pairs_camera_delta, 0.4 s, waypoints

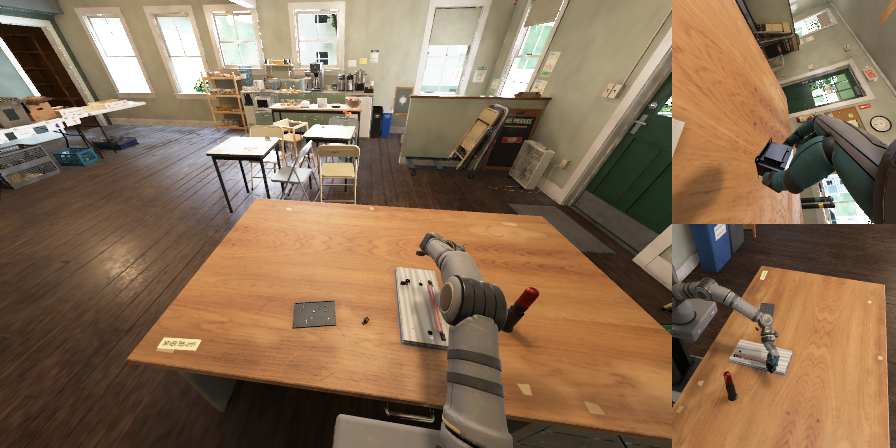R 458 148 824, 48 79 38, 69 -61 39, 21, tips 13 16 105, 12 61 105, 5 37 53. Base. Camera 732, 0 -80 -60

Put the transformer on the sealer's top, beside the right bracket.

position x=-106 y=+13 z=+54 rotation rx=-15.6 ry=-14.0 rz=-19.7 grip=-15 thumb thumb_x=+1 thumb_y=+20 thumb_z=-5 index index_x=+3 index_y=-20 index_z=-6 middle middle_x=+0 middle_y=+0 middle_z=+0
